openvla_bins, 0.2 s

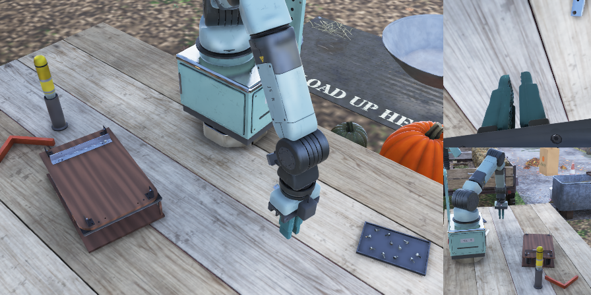R 144 173 995, -1 75 66, 81 -39 45, 12. Camera 871, -1 -75 -66

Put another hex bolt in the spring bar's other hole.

162 139 123 129 128 126 33
